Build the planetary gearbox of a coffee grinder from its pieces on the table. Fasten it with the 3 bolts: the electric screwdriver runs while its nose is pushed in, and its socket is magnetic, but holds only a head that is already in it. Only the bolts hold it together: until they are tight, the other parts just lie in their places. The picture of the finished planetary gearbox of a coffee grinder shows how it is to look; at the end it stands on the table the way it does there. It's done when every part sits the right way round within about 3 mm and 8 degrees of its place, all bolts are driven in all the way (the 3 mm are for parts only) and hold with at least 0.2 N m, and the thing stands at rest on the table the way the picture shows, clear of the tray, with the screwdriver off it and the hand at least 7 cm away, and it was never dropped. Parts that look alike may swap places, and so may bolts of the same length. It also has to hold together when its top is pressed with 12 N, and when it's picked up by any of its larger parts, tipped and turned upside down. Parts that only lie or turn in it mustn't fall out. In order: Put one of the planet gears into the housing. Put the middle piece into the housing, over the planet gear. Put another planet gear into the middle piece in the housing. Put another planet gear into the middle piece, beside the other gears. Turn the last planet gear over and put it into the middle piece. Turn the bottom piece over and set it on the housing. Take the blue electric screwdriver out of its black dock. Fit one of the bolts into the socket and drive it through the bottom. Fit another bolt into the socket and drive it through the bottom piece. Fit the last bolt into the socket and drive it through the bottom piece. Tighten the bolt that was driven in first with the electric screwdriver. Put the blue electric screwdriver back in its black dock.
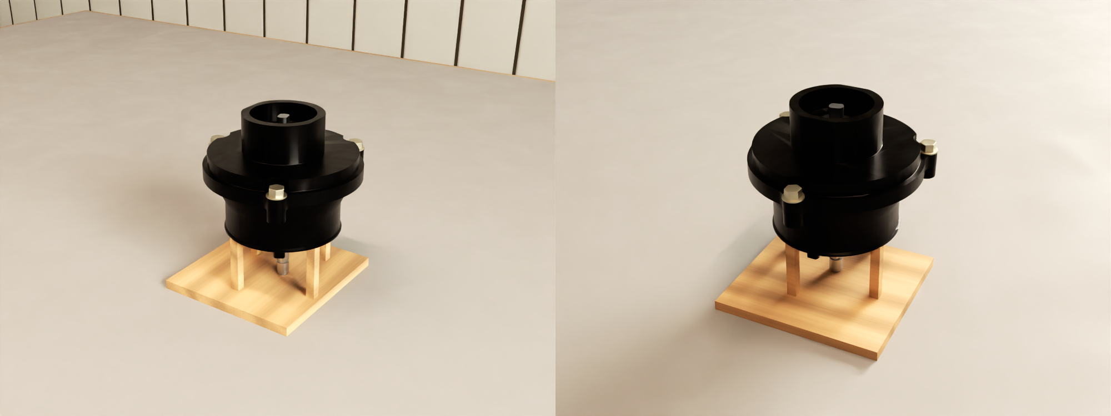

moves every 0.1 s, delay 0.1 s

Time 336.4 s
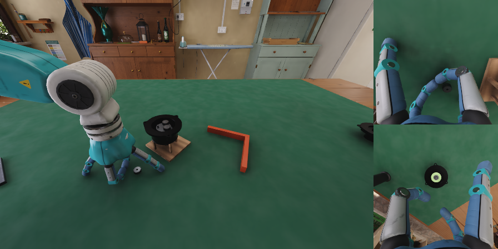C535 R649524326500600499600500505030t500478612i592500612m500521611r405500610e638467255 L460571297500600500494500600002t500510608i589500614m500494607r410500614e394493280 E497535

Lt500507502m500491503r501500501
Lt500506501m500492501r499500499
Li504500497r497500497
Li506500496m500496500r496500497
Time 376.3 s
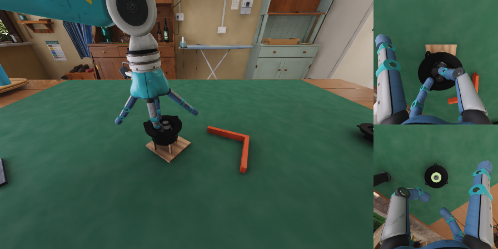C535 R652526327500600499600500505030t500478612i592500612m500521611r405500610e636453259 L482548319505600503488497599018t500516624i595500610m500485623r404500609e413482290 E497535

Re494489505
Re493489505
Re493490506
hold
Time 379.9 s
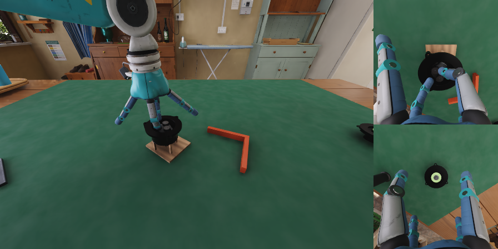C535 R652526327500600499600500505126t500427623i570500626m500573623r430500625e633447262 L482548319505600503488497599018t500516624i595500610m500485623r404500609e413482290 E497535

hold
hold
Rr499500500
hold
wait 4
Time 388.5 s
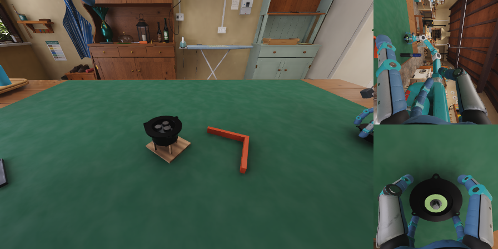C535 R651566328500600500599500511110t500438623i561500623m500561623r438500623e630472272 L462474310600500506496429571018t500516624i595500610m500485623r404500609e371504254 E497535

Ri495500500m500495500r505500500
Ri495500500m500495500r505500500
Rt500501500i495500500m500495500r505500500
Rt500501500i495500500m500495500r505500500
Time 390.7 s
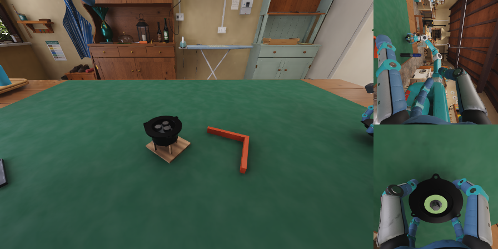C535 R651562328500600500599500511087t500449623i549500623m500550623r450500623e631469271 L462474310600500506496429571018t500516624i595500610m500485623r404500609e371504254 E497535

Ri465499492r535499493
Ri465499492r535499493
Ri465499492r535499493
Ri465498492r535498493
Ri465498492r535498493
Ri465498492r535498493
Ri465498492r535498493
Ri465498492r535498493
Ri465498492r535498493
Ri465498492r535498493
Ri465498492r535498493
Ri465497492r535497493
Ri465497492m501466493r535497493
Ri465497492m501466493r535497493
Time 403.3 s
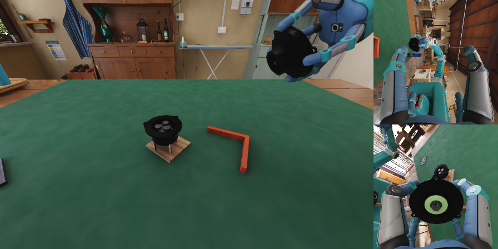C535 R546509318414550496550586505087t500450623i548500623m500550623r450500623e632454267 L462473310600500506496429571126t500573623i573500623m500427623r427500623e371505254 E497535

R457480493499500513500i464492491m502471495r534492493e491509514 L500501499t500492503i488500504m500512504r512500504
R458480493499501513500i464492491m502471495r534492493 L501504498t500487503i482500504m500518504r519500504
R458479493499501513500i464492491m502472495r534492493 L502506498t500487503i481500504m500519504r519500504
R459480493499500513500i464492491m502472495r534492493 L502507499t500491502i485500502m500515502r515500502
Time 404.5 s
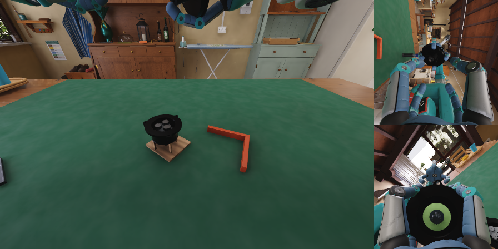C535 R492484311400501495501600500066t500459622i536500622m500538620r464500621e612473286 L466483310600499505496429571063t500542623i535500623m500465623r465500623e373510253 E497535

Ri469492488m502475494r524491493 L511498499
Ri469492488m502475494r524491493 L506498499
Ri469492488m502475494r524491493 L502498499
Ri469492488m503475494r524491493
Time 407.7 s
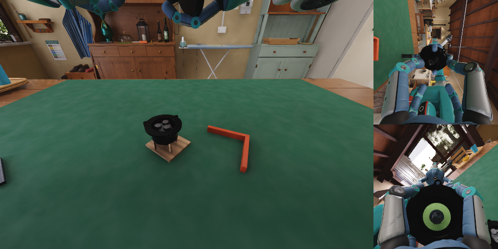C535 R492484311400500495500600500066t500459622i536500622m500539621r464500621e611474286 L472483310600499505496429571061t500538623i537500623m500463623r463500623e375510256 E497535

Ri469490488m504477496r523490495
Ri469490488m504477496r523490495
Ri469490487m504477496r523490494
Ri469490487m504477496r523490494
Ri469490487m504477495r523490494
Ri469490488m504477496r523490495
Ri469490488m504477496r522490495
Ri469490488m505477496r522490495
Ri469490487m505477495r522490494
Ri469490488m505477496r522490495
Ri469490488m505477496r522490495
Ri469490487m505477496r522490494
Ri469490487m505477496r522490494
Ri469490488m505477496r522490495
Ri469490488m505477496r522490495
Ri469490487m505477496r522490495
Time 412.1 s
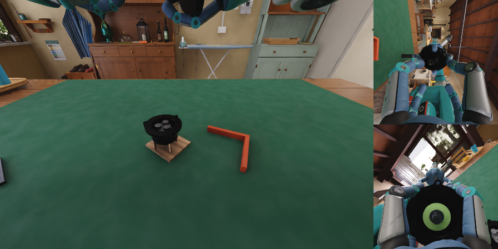C535 R492484311400500495500600500066t500460622i536500622m500539621r464500621e611474286 L472483310600499505496429571061t500538623i537500623m500463623r463500623e375510256 E497535

Ri469491487m506478496r521490496
Ri469491487m506478496r520490496
Ri469491487m506478496r520490496
Ri469491487m506478496r521490495
Ri469491487m507478496r521490495
Ri469491487m507478496r521490495
Ri469491487m507478497r520490496
Ri469491487m507478497r520490496
Ri469491487m507478496r520490496
Ri469491487m507477496r520490496
Ri469491487m507477496r520490496
Ri469491487m507477496r520490496
Ri469491487m507477496r520490496
Ri469491487m507477496r520490496
Ri469491487m507478496r520490496
Ri469491487m507478496r520490496
Ri469491487m507478496r520490496
Ri469491487m507478497r520490496
Ri469491487m507478497r520490496
Ri469491487m507478497r520490496
Ri469491487m507477496r520490496
Ri469491487m507477496r520490496
Ri469491487m507477496r520490496
Ri469491487m507477497r520490496
Ri469491487m507477497r520490496
Ri469491487m507477496r520490496
Ri469491487m507477496r520490496
Ri469491487m508477496r520490496
Ri469491487m508477496r520490496
Ri469491487m508477497r520490496
Ri469491487m508478497r519490496
Ri469491487m508478497r519490497
Ri469491487m508477496r519490496
Ri469491487m508477496r519490496
Ri469491487m508477496r520490496
Ri469491487m508478497r519490496
Ri469491487m508478497r519490497
Ri469491487m508478497r519490497
Ri469491487m508477497r519490497
Ri469491487m508477497r520490496
Ri469491487m508477497r520490496
Ri469491487m508477496r520490496
Ri469491487m508477496r520490496
Ri469491487m508477496r519490496
Ri469491486m508478496r519490496
Ri469491487m508478497r519490497
Ri469491487m508478497r519490497
Ri469491487m508478497r519490497
Ri469491487m508478497r519490496
Ri469491487m508478497r519490496
Ri469491487m508478497r519490496
Ri469491487m508478497r519490497
Ri469491487m508478497r519490497
Ri469491487m508478497r519490497
Ri469491487m509478497r519490496
Ri469491487m509478497r519490496
Ri469491487m509478497r519490496
Ri469491487m509478497r519490497
Ri469491487m509478497r519490497
Ri469491487m509478497r519490497
Ri469491487m509478497r519490496
Ri469491487m509478497r519490496
Ri469491487m509478497r519490496
Ri469491487m509478497r519490497
Ri469491487m509478497r519490497
R501498499i469491487m509478497r519490497
R504501499500500498500i469491487m509478497r519490496
R509505500500500495500i469491487m509478497r519490496
R519512502501500490500i469491487m509478497r519490496
R528519505501500486500i469491487m509478497r519490497
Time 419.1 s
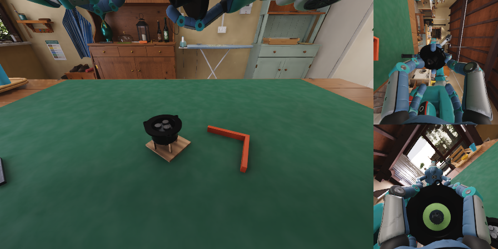C535 R493485311400503495503600500066t500460622i536500622m500539621r463500621e612472285 L472483310600499505496429571061t500538623i537500623m500463623r463500623e375510256 E497535

R532523506501500484500i469491487m509478497r519490497
R534524506501500483500i469491487m509478497r519490497e508468490
R534524506501500483500i469491487m509478497r519490496
R533524505501500482500i469491487m509478497r520490496
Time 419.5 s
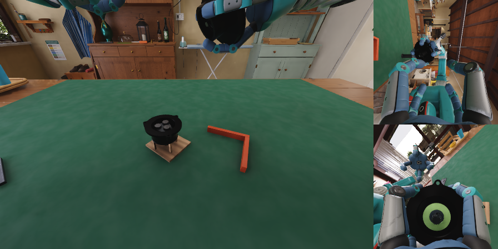C535 R507497314404526496526597501066t500460622i536500622m500539621r463500621e617460281 L472483310600499505496429571061t500538623i537500623m500463623r463500623e375510255 E497535

R533525504501500482500i469491487m509478497r520490496
R532523505501499482500i469491487m509478497r519490497
R533523505501500482500i469491487m509478497r519490497e496478497
R534524506501500482500i469491487m509478497r519490496
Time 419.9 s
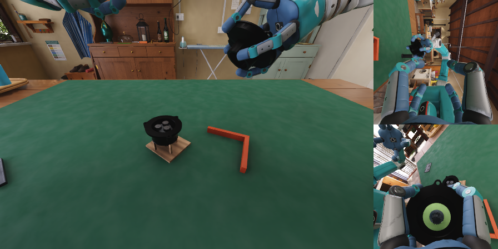C535 R523509317412548496548588503066t500460622i536500622m500539621r463500621e621452279 L474485311600499505496429571061t500538623i537500623m500463623r463500623e378512256 E497535

R534525506501500482500i469491487m509478497r520490496
R533525505501500482500i469491487m509478497r520490496
R534523506501500482500i469491486m509478496r519490496e489486502
R535522506501500482500i469491486m509478496r519490496
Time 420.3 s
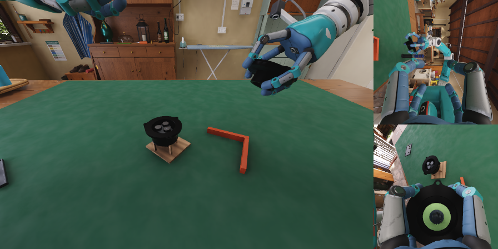C535 R540524321430572497572570504066t500460622i536500622m500539621r463500621e619445278 L474486311600499505496429571061t500538623i537500623m500463623r463500623e378512256 E497535

R535522505501500482500i469491487m509478497r519490497e494495502
R536523505501499483500i469491487m509478497r519490497e499503502
R537526505501500482500i469491487m508478497r519490496e501508503
R538527506501500482500i469491487m508478497r520490496e501511505
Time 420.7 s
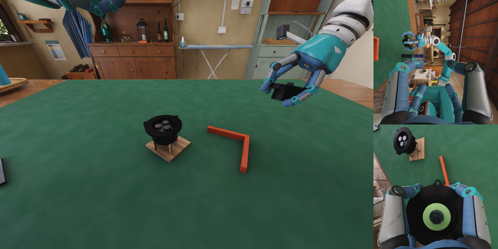C535 R554533323449586497586551504066t500460622i536500622m500539621r463500621e616442279 L474484311600499505496429571061t500538623i537500623m500463623r463500623e378512257 E497535

R537526507501500482500i469491487m508478497r520490496e500513506
R535525508501500482500i469491487m508478497r519490496e498515506
R533525509501500483500i469491487m508478497r519490496e496516508
R531525508501500483500i469491487m508478496r519490496e495516509
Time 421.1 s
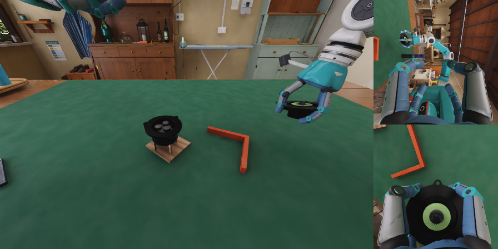C535 R573548327477597498597523505066t500460622i536500622m500539621r463500621e616449281 L474485311600499505496429571061t500538623i537500623m500463623r463500623e378512257 E497535

R525523506502500486500i469491487m508478496r519490496e495517508
R518522503501500490500i469491487m508478497r519490497
R510519502501500494500i469491487m508478497r519490497
R504517500501500497500i469491487m508478497r519490496
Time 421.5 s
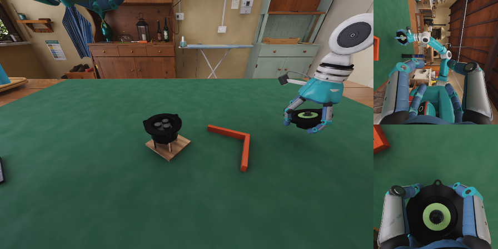C535 R583557328498600499600502505066t500460622i536500622m500539621r463500621e612454284 L472482310600499505496430571061t500538623i537500623m500463623r463500623e375510256 E497535

R501512498i469491487m508478497r520490496
R500506498i469491487m508478497r520490496
R499501499i469491487m508478497r519490496
Ri469491487m508478496r519490496
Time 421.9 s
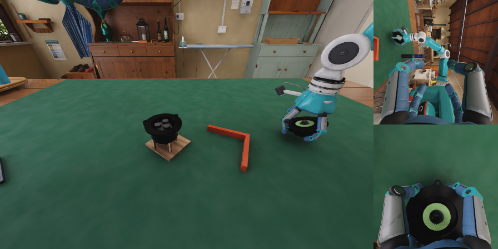C535 R584564328500600500600500505066t500460622i536500622m500539621r463500621e610457286 L472482310600499505496429571061t500538623i537500623m500463623r463500623e375510256 E497535

Ri469491487m508478496r519490496
Ri469491487m508478496r519490496
Ri469491487m508478497r519490496
Ri469491487m508478497r519490496
Ri469491487m508478497r519490496
Ri469491487m508478496r519490496
Ri469491487m508478496r519490496
Ri469491487m508478496r519490496
Ri469491487m508478497r519490497
Ri469491487m508478497r519490496
Ri469491487m508478497r519490496
Ri469491487m508478497r520490496
Ri469491487m508478496r519490496
Ri469491487m508478496r519490496
Ri469491487m508478496r519490496
Ri469491487m508478497r519490496
Ri469491487m508478497r519490496
Ri469491487m508478497r519490496
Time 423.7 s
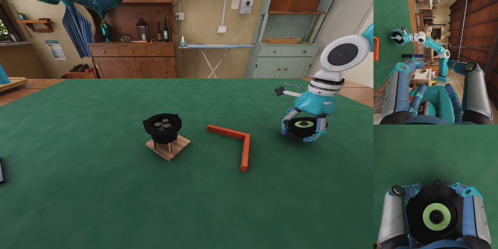C535 R584564328500600500600500505066t500460622i535500622m500539621r463500621e610458286 L472482310600499505496429571061t500538623i537500623m500463623r463500623e375510256 E497535

Ri469491487m508478496r519490496
Ri469491487m508478496r519490496
Ri469491487m508478496r519490496
Ri469491487m508478497r519490496
Ri469491487m508478497r519490496
Ri469491487m508478497r519490496
Ri469491487m508478496r519490496
Ri469491487m508478496r519490496
Ri469491487m508478496r519490496
Rt500524492i469491487m508478497r519490496
Ri469491487m508478497r519490496
Ri469491487m508478497r519490496
Ri469491487m508478497r519490496
Ri469491487m508478497r519490496
Ri469491487m508478496r519490496
R500498499i469491487m508478496r519490496
R500500499i469491487m508478496r519490496
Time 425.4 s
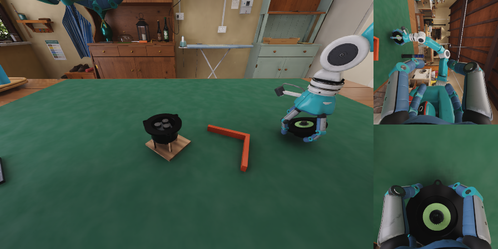C535 R584564328500600500600500505066t500460622i535500622m500539621r463500621e610458286 L472482310600499505496429571061t500538623i537500623m500463623r463500623e375510256 E497535

R501501499i469491487m508478497r519490496e503507499
R501502499i469491487m508478497r519490496
R500502498i469491487m508478497r519490496
R499501499500500500500i469491487m508478497r519490496e502505500
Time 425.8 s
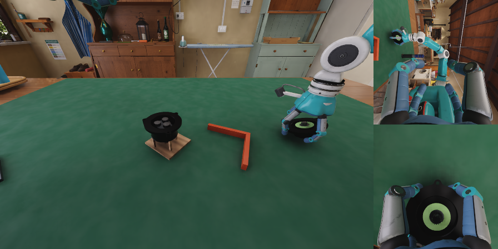C535 R584564328500600500600500505066t500460622i535500622m500539621r463500621e611459285 L472481310600499505496429571061t500538623i537500623m500463623r463500623e375509256 E497535

R500502498i469491487m509478496r519490496
R500503498i469491487m509478496r519490496
R500503499i469491487m509478496r519490496
R500498500i468491486m508478497r519490496
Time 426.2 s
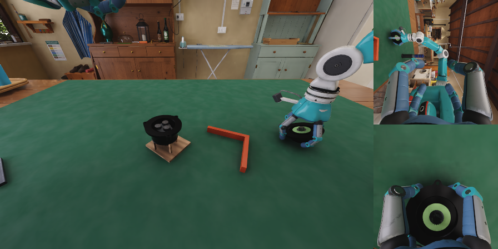C535 R586570329500600500600500505065t500460622i535500621m500539621r463500621e614464287 L474485311600499505496429571061t500538623i537500623m500463623r463500623e378512257 E497535

Ri469491486m508478497r520490496
Ri470491487m508478497r519490496
Ri470491487m508478497r519490496 L500499499
Ri470491487m508478496r519490496
Ri470491487m508478496r519490496
Ri470491487m508478496r519490496 L500498499
Rt500517496i477494492m505484498r514494498
R499498500t500505499i493498499m502496500r504498500
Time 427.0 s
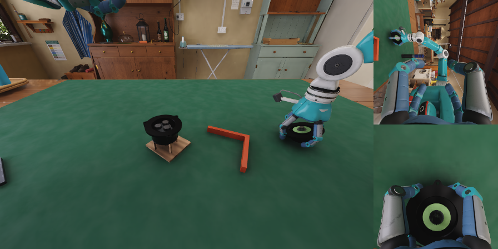C535 R587570329500600500600500505065t500460622i535500621m500539621r463500621e614464287 L474484311600499505496429571061t500538623i537500623m500463623r463500623e378512257 E497535

Rt500499500i501500500m500501500r499500500
Rt500498500i501500500m500502500r498500500
Rt500501500r499500500
Rt500499500i500500499m500501500r499500500
Rt500495500i508500500m500505501r494500501
Rt500493501i511500501m500507502r492500502
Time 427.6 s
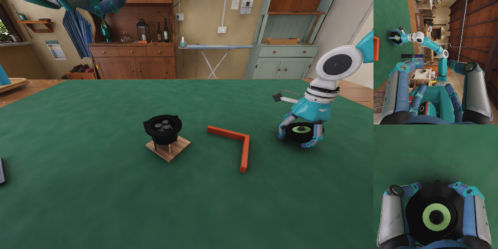C535 R586570329500600500600500505072t500457622i538500622m500542621r460500621e614464287 L474484311600499505496429571061t500538623i537500623m500463623r463500623e378512257 E497535

Rt500495501i511500501m500507502r491500502
Rt500499501i505500501m500505502r493500501
R500498499t500498500i504500500m500507501r495500500
R501497499t500496500i505500500m500509500r495500500
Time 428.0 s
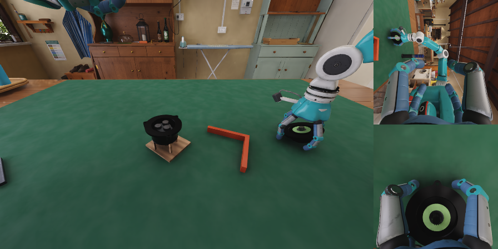C535 R586570329500600500600500505086t500451623i548500623m500550623r451500623e614464287 L474484311600499505496429571061t500538623i537500623m500463623r463500623e378512257 E497535

R502497498t500495500i505500500
R503497497t500490500i510500500m500513499r491500500
R505496496t500496501i504500500m500504500r496500500
R506493496t500490500i511500500m500510499r489500500
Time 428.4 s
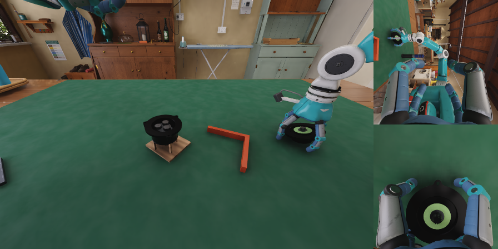C535 R587569329500600500600500505102t500445623i554500623m500560623r445500623e614464286 L474484311600499505496429571061t500538623i537500623m500463623r463500623e378512257 E497535

R506489495t500497500i503500500m500502500r496500500
R505487494t500490500i510500500m500510499r488500499
R505488494m500503500r493500500
R503492496m500501500r495500500
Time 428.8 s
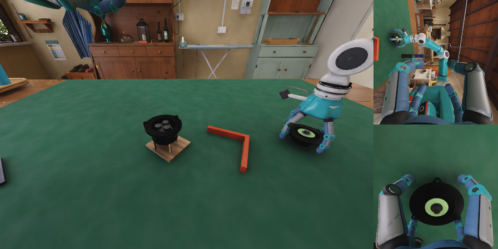C535 R590566327500600500600500505118t500437623i562500623m500568623r436500623e617461284 L474484311600499505496429571061t500538623i537500623m500463623r463500623e378512257 E497535

Rm500497501
Rr501500500
hold
hold
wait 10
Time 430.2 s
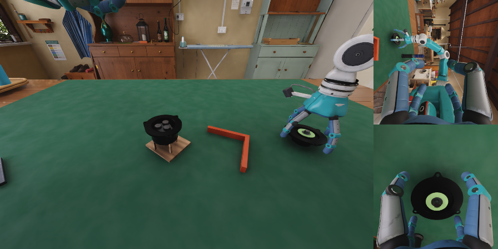C535 R590564326500600500600500505124t500431623i568500623m500569623r431500623e618459283 L474484311600499505496429571061t500538623i537500623m500463623r463500623e378512257 E497535

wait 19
Rt500505500i495500500m500495500r505500500
R501499500500501500500
R502499501i498500500m500498500r502500500
R501499501500501500500t500506501i490500502m500491502r510500502
Rt500515502i476500502m500476502r524500502
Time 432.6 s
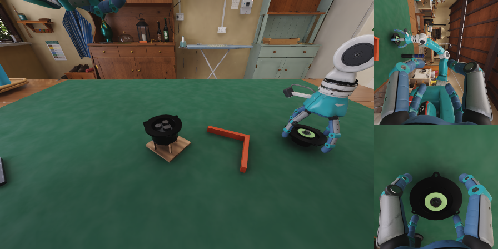C535 R591565326500600500600500504115t500436623i564500623m500565624r436500623e618460283 L474484311600499505496429571061t500538623i537500623m500463623r463500623e378512257 E497535

Rt500525501i462500499m500462499r538500499
Rt500495499i508500498m500507498r493500498
Rt500488498i515500497m500517497r485500497
Rt500499500i495500499m500496499r505500499
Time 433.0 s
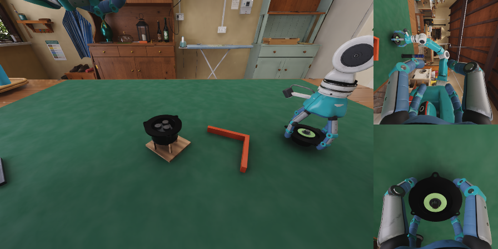C535 R591565326500600499600500504096t500444625i554500625m500553625r446500625e618460283 L474484311600499505496429571061t500538623i537500623m500463623r463500623e378512257 E497535

Rt500515500i474500498m500474497r526500498
Rt500529498i458500493m500457492r543500493
Rt500524497i464500492m500464492r537500492
Rm500468492
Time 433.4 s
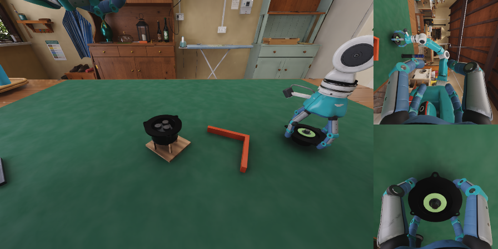C535 R591565326500600500600500504087t500447624i550500624m500548624r450500624e618460283 L474484311600499505496429571061t500538623i537500623m500463623r463500623e378512257 E497535

Rm500468493
hold
hold
hold
R500494499
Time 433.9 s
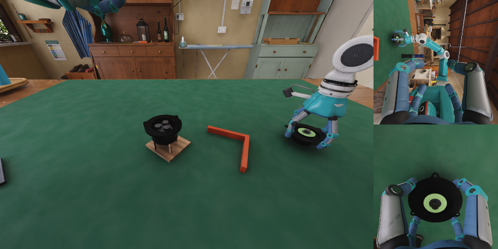C535 R591565326500600500600500504087t500447624i549500624m500547624r450500624e618460283 L474484311600499505496429571061t500538623i537500623m500463623r463500623e378512257 E497535

R500490499
R500488499
R500489499
R500492498
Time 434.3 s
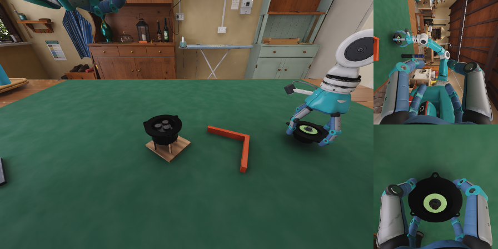C535 R591562326500600500600500504087t500447624i549500624m500547624r450500624e619458282 L474484311600499505496429571061t500538623i537500623m500463623r463500623e378512257 E497535

R500495499
hold
hold
hold
Ri467499493r534499493
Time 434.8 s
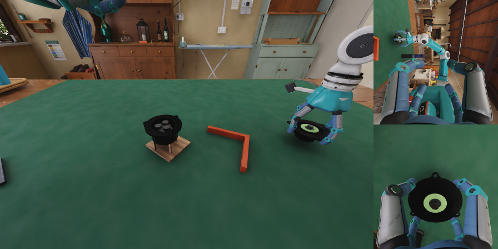C535 R591561326500600500600500504087t500447624i549500624m500547624r450500624e619458282 L474484311600499505496429571061t500538623i537500623m500463623r463500623e378512257 E497535

Ri467499493m500469493r534499493
Ri467499493r534499492
Ri467499493r534499492
Ri467499493r534499493
Ri466499493r534499493
Ri467499493r534499493
Ri467499493r534499493
Ri467499493r534499493
Ri467499493r534499493
Ri467499493r534499493
Ri467499493r534499493
Ri467499493r534499493
Ri467499493r534499493
Ri467499493r534499493
Ri467498493r534498493
Ri467498493r534498493
Ri467498493r534498493
Ri467498493r534498493
Ri467498493r534498493
Ri467498493r534498493
Ri467498493r534498493
Ri467498493r534498493
Ri467498493r534498493
Ri467498493r534498493
Ri467498493r534498493
Ri467498493r534498493
Ri467498493r534498493
Ri467498493r534498493
Ri467498493r534498493
Ri467498493r534498493
Ri467498493r534498493
Ri467497493r534497493
Ri467497493r534497493
Ri467497493r534497493
Ri467497493r534497493
Ri467497493r534497493
Ri467497493r534497493
Ri467497493r534497493
Ri467497493r534497493
Ri467497493r534497493
Ri467497493r534497493
Ri467497493r534497493
Ri467497493r534497493
Ri467497493r534497493
Ri467497493r534497493
Ri467497493r534497493
Ri467497493r534497493
Ri467496493r534497493
Ri467496493r534496493
Ri467496493r534496493
Ri467496493r534496493
Ri467496493r534496493
Ri467496493r534496493
Ri467496493r534496493
Ri467496493r534496493
Ri467496493r534496493
Ri467496493r534496493
Ri467496493r534496493
Ri467496493r534496493
Ri467496493r534496493
Ri467496493r534496493
Rt500522498i467496493r534496493
Ri467496493r534496493
Ri467496493r534496493
Ri467496493r534496493
Ri467496493r534496493
Ri467496493r534496493
Ri467496493r534496493
Ri467496492r534496492
Rt500523498i467496492r534496492
Ri467496493r534496493
Ri467496493r534496492
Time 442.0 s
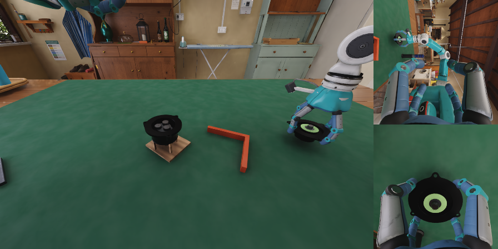C535 R591561326500600500600500504087t500447624i549500623m500547624r450500623e619458282 L474484311600499505496429571061t500538623i537500623m500463623r463500623e378512257 E497535

Ri467496493r534496492
Ri467496493r534496492
Ri467495493r534496493
Ri467495493r534495493
Ri467495493r534495493
Ri467495493m500470493r534495493
Ri467495493r534495493
Ri467495493r534495493
Ri467495493r534495492
Ri467495493r534495492
Ri467495493r534495492
Ri467495493r534495493
Ri467495493r534495493
Ri467495493r534495493
Ri467495493r534495493
Ri467495493r534495493
Ri467495493r534495493
R499495499i467495493r534495493
R499492498500501501500i467495493r534495493
R496487498500504502500i467495493r534495493
R492483498500508504500i467495493r534495493
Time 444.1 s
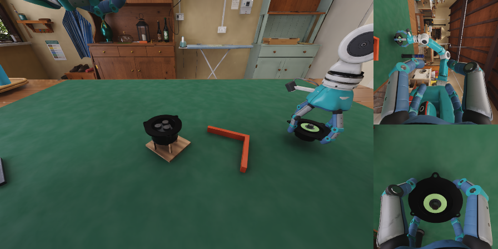C535 R590560326500600500600500503087t500447624i549500623m500547623r450500623e619457281 L474484311600499505496429571061t500538623i537500623m500463623r463500623e378512257 E497535

R487482498499512506500i467495493r534495493
R483483498498516508500i467495493r534495493
R481483497497518509500i467495493r534495493
R480482495497518509500i467495493r534495493
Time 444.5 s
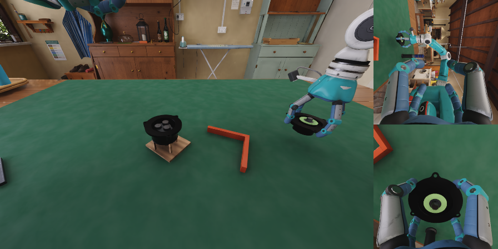C535 R585554326491600499599509485087t500447624i549500623m500547623r450500623e621454279 L474484311600499505496429571061t500538623i537500623m500463623r463500623e378512257 E497535

R480482495497518509500i467495493r534495493
R481482496496518509500i467495493m501471494r534495493
R482482497495517509500i466495493r534495493
R482481497495517509500i466495493r534495493e501493497
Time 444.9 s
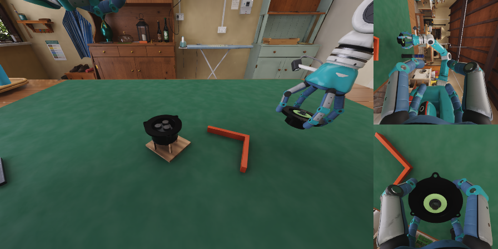C535 R576547324477597498589520458087t500447624i549500623m500547623r450500623e623452277 L474484311600499505496429571061t500538623i537500623m500463623r463500623e378512257 E497535

R482482497494517509500i466495493r534495493
R481483496493517509500i466495493r534495493
R481484496493517508500t500524498i466495493r534495493 L500499499
R481483497492517509500i466495493r534495493
